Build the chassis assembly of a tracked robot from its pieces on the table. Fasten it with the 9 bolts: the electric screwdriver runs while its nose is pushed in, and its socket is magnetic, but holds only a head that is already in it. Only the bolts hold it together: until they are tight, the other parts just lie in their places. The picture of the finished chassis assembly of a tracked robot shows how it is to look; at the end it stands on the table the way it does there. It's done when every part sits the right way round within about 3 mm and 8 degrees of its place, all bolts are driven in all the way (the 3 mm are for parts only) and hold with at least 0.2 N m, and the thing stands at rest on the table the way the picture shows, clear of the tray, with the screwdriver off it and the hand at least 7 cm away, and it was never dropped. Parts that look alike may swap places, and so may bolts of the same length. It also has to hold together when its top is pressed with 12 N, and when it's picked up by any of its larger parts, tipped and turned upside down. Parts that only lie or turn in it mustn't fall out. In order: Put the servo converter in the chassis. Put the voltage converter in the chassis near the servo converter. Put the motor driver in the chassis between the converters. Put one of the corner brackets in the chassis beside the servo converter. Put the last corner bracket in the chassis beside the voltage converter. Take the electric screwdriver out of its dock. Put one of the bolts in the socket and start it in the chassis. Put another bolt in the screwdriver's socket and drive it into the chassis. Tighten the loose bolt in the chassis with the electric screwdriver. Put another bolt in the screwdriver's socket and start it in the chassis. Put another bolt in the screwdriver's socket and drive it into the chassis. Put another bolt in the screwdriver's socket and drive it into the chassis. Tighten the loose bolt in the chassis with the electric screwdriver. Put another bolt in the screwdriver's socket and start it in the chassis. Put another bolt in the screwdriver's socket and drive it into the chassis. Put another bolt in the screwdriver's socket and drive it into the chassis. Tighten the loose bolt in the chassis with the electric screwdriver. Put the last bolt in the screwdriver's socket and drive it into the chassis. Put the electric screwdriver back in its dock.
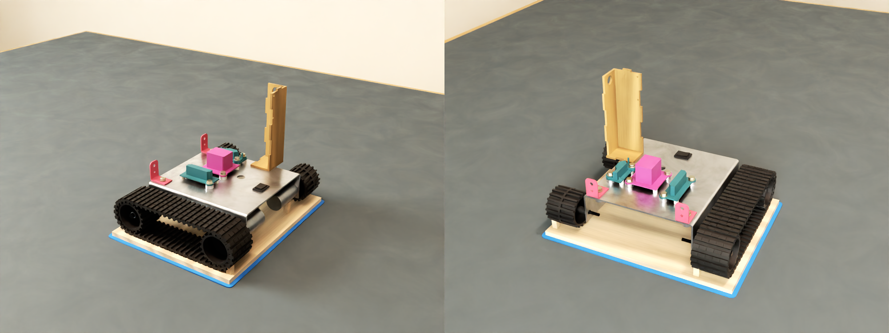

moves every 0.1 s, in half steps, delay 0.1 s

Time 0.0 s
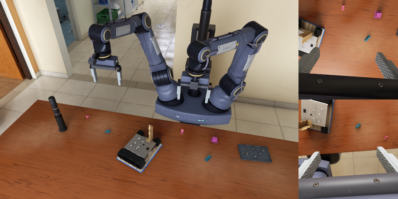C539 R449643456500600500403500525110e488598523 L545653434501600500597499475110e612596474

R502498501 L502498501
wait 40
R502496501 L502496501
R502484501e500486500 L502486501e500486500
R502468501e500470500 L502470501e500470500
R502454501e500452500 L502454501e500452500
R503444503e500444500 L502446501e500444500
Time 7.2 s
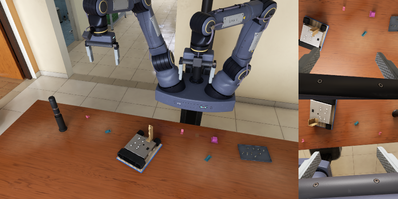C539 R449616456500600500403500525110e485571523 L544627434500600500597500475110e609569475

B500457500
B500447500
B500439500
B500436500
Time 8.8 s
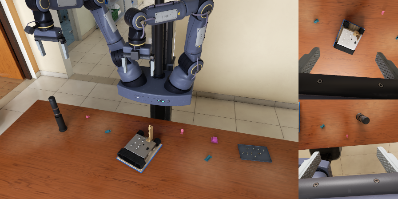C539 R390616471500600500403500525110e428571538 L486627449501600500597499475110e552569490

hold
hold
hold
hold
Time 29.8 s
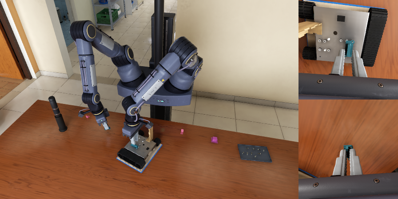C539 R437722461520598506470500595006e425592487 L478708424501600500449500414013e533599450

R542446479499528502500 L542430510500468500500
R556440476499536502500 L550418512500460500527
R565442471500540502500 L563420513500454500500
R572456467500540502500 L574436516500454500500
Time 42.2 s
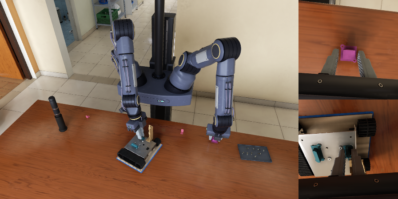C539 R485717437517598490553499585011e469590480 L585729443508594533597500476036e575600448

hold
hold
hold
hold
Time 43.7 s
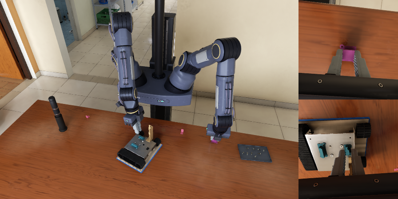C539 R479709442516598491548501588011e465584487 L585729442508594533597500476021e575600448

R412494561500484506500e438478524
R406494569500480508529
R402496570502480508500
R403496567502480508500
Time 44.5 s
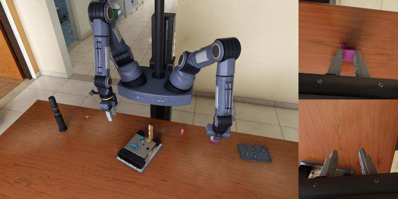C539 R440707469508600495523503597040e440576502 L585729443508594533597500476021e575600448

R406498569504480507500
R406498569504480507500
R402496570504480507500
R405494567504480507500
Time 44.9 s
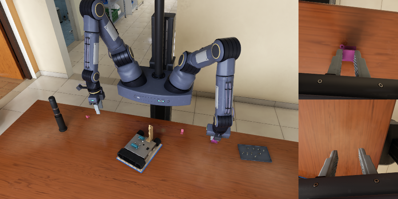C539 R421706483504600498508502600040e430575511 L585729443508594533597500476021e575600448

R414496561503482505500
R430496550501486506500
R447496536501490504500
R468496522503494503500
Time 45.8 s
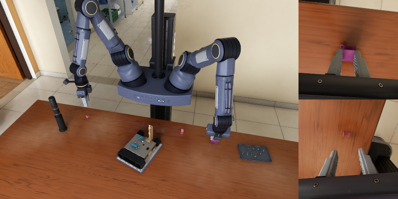C539 R404706494500600501497499600040e424575518 L585729443508594533597500476021e575600448

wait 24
R500498502498500500474
R498504500497504497500 L500492502
R496512499498510490500 L500480502
R493528496495522481500 L500470502
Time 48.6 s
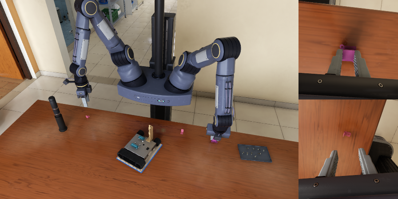C539 R403707494503600499500501600037e422576518 L585727443508594533597500476021e575599449

R490542492493532471500 L500466502
R485552491493540465500 L500458502
R485552489493540465500 L499450502500502500500
R490544492495532470500 L499434502500504500500
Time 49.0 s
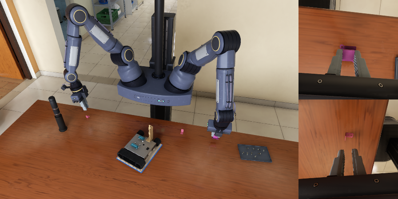C539 R401717492524597492526502597014e407587515 L585719443508594533597500476021e575592455

R493534498497518480500 L500416500500506500500
R498526499500508490500 L500400502500506500500
R500520500 L500392502500506500500
R502512500 L492400500502506500500
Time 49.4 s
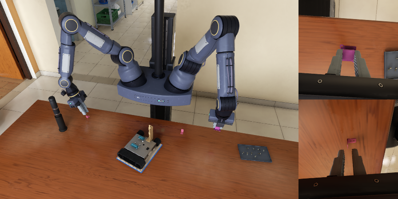C539 R400723491532594489534500594014e400594514 L584700443510594532596500472021e576581469

R500504502 L477416498502506500500
L451438496502506500500
L430460493500508500500
R500500502 L411478491500508500500
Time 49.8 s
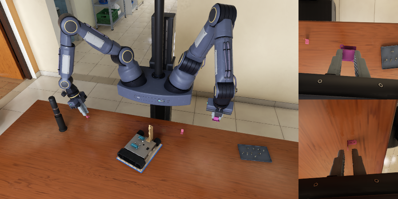C539 R400724491532594488534500594014e400594513 L575686441512594531594500467021e574576478

L401492490500506500500
L394498489500506502500
L392500488500506502500
L392500490500506500500
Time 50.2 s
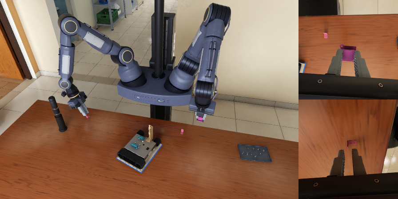C539 R400724491532594489534500594014e400594513 L554685439513594531593500463021e567576474

L390500490500506500500
L392498490500506502500e442512475
L394500489500506502500
L392500490500508500500
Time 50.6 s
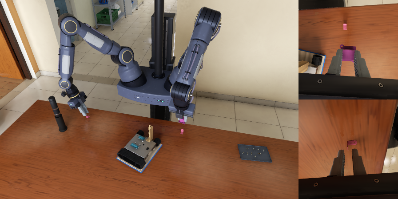C539 R400724491532594489534500594014e400594513 L531685436515594531591499458021e555579468

L392498490498508500500
L392498490499506502500
L392498490500506502500
L396500489500506500500
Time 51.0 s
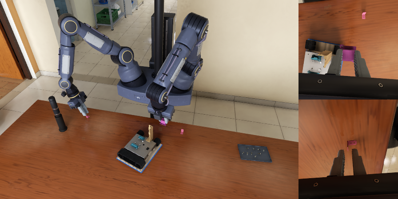C539 R400724491532594489534500594014e400594514 L509685434516594530589499454021e542584463

L394500487500506500500
L403510491500506502500
L418524492500508502500
L440546492500508500500
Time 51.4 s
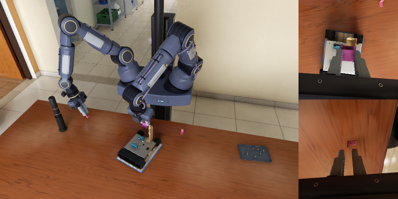C539 R400724491532594488534500594014e400594514 L488687431518594529586499449021e528592459

L462566495500506500500
L483576498498504500500
L496574499499504502500
L502562500499504502500
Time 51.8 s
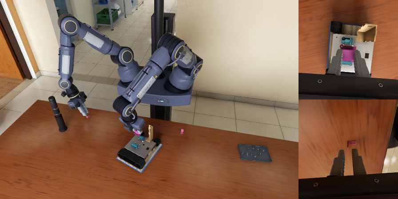C539 R400724491532594489534500594014e400594514 L482702430519594529584499446021e520601454

L504552501
L503542503500502500500
L502530501
L502518501
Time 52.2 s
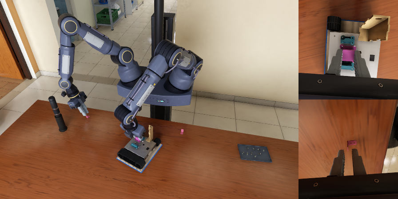C539 R400724491532594488534500594014e400594514 L482711431520594528583499445021e518606452

L502508501
hold
hold
hold
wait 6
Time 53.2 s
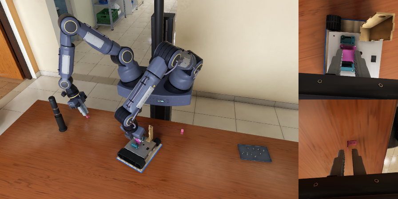C539 R400724491532594489534500594014e400594514 L482713431519594528583499445021e517607452

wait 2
R502504501 L504500501
R502512501500502500500 L504504501
R502516500 L504506501
R502516500 L502510501
R504512501 L502510501
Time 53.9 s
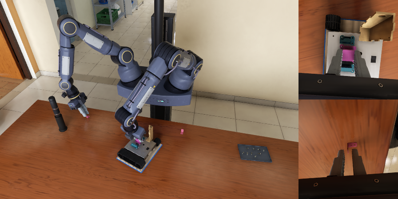C539 R400727491532594488535500594014e398597512 L483714431519594528583499445021e517607451

R502510501498500500486 L502508501
L502506500
L502504501
L502502501
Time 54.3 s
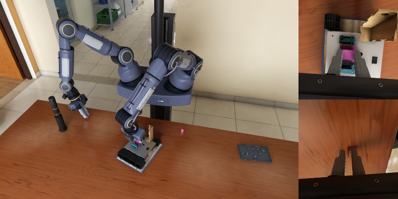C539 R400729491532594488535500594001e397598513 L483716430520594528583499445021e517608451

hold
hold
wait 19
L502500501500498500514
L502500501500498500509
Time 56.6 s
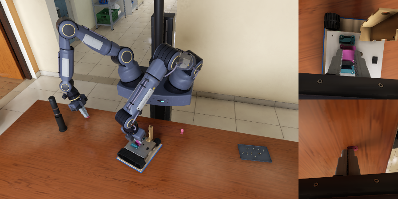C539 R400728491532594488535500594001e397598513 L483716430519594528583499445021e517608451

hold
hold
hold
hold
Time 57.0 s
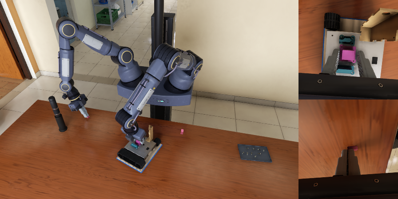C539 R400728491532594488535500594001e397598513 L483716430519594528584499445030e517608451

L500494502
L500484502
R502496501 L502472501500502500500
R502484501 L502464501500504502500
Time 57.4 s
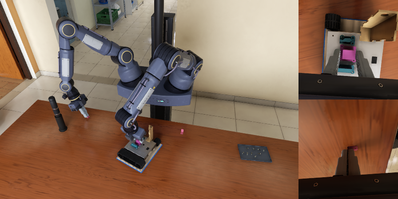C539 R400728491532594488535500594001e397598513 L483713431519594528584499445030e517607452

R504472499 L502464501499508504500
R506466499502500500500 L501468506499518511500
R511466495503502497500 L500466508499534519500
R523468486506506492500 L501460512496550526500
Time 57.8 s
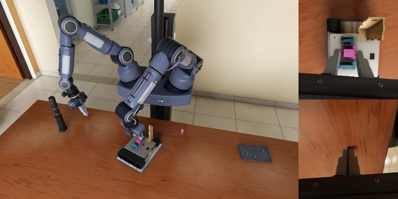C539 R401723491533594489535499593001e401593513 L482706431516595525575505434030e522601453

R541468473511512485500 L501454514494562532482
R560464460517518479500 L502448516490568533500
R576458450522520474500 L500446516488572534500
R583454446524522471500 L499446519485574531500
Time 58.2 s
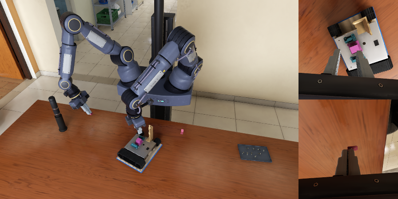C539 R412715483545589495545483588001e407590508 L482696434503599515534513407025e535591457

R585452446526522471500 L500448518482572527500
R589450443528522472500e524500465 L500446518480574526500
R587452443530520472500 L502446518479572524500
R587452443530520472500 L500446518476572520500
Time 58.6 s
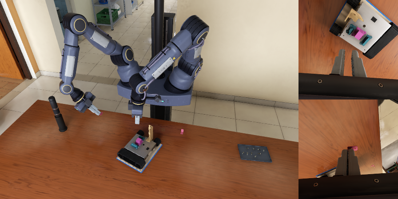C539 R429705471562579504551457574001e413590500 L482685438489599503481501402012e548583463

R587452443531520474500 L500446518472572519500
R587450443532518473500 L500446518469572518500
R587450443534516473500 L500450516469568516500
R586452441535516475500 L500456515472558511500
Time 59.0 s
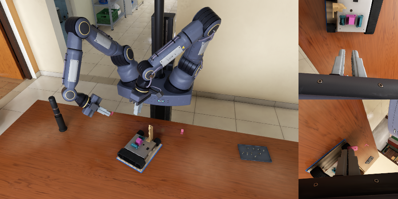C539 R447695459576564512549432554001e418592492 L482675441475596492437477426012e560578470

R588452441535516475500 L499466513477546508500
R587452443537514474500 L498486507484530504500
R583452446535512477500 L494504501490516502500
R572458451532510480500 L492518500
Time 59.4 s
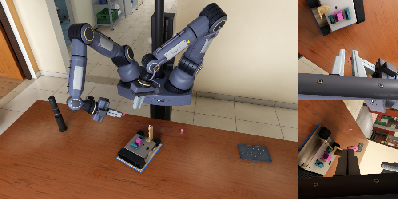C539 R465686447587546518540413529001e423597483 L481671442469594487422467446012e563577472

R562462460527508483500 L494518501
R543474473519504487500
R527484485511502493500 L500502502
R513492493
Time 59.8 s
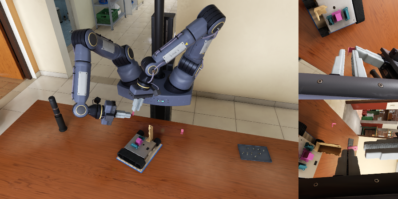C539 R474680440591535521532406514001e426600478 L480674442468594487422466447012e562577471

R504496499
hold
hold
hold
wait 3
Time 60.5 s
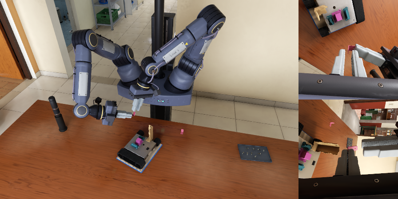C539 R475680440591534521532406514001e426600478 L480674442469594487422466447012e562577471

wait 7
L500500502
L498506500499500502500
L496510501497500505500
L496512501
L498512500
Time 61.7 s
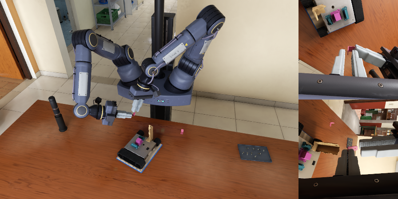C539 R475680440591534521532406514001e426600478 L479676442467593486423464447012e561578470

L498510500
L498506500
hold
hold
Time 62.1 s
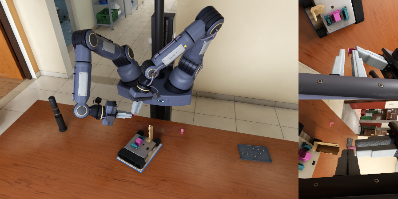C539 R475680440591534521532406514001e426600478 L478677442467593486423464447012e560578469

L500498502500500500487
hold
hold
hold
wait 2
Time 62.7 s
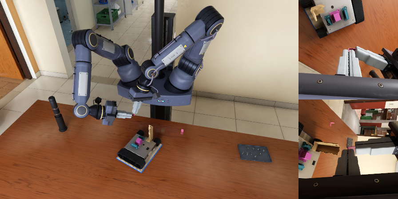C539 R475680439592534521532406514001e426600478 L478677442467593486423464447000e560578469

hold
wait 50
R500500502500500500514
R500500502500500500508
hold
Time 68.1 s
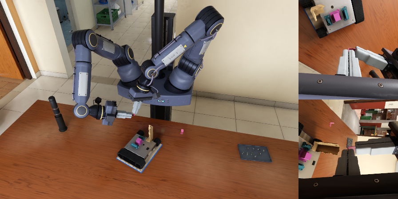C539 R475680439592534521532406514008e426600478 L478677442467593486423464447000e560578469

R502498501
hold
hold
R499498502
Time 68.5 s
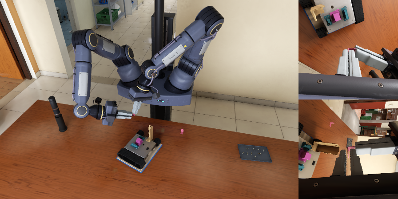C539 R475680439592534521532406514008e426600478 L478677442467593486423464447000e560578469

R490496500
R479492497 L503498503
R469488493 L503494503
R464486495500500502500 L505488503
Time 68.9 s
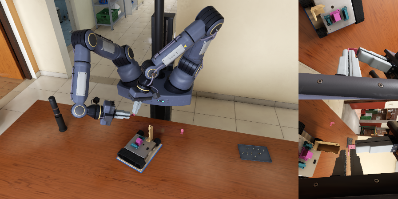C539 R471679439592534521532406514008e425600479 L479677442467593486423464447000e560578470

R461488501499500511500 L505486503500498500500
R462492512495500522500 L505490503502494500500
R452492522490500535500 L500502498506482499500
R435492531489500546500 L494514491512468499500
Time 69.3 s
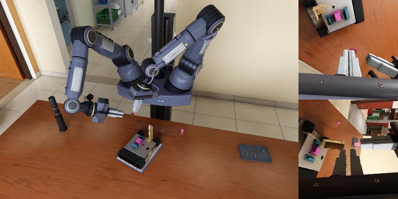C539 R462677440585548520545412517008e425594484 L479676442468594486426466442000e560578471

R422490534487500555500 L488526484520452497500
R414490536486500561500 L485536481524440498500
R410488537485500565500 L483540480524430496500
R409488539485500565500 L483542480524426496500
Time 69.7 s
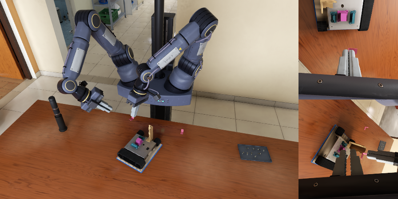C539 R445675447559580513576440524008e431581499 L476683438475596489455478413000e550580466

R409486539485500565500 L480542478523424494500
R412488536487498563500 L480542478521426495500
R419488533488498559500 L480542478519424493500
R435490527489500548500 L482540478516424492500
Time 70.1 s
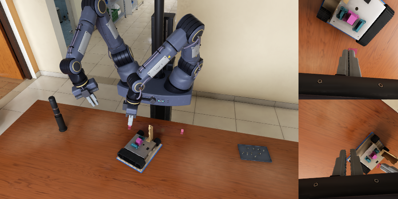C539 R426673455519598504594481528008e436572515 L472692433485599493507494400000e537585463

R453492520492500535500 L482540478515424492500
R470496514496500524500 L482542478514426490500
R485498508497500513500 L482542478512426491500
L483540480510428489500
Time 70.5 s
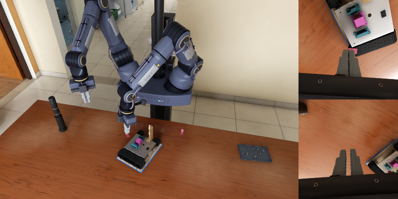C539 R419672457501600500596499528008e437570521 L468701428494600498557501418000e523592461

R500498502500500502500 L485534483506438490500
R502498501 L489528488502452493500
L494530493501470496500
L499534496501486498500
